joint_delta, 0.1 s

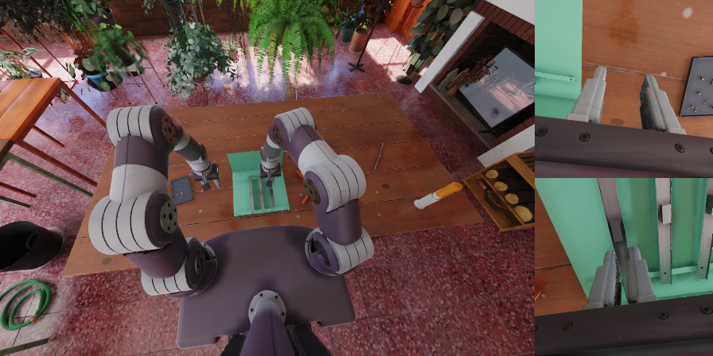R joints -17 40 39 80 -1 21 18, 436 -72 806, -1 -1 -100, 0 100 -1, 13. L joints 1 20 44 94 0 22 0, 410 193 882, 0 0 -100, 0 100 0, 40. Torso joints 731. Base. Camera 9 -7 1589, 49 -6 -87, -12 -99 0

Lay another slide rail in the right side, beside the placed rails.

R501525504484499484500496 B500500500
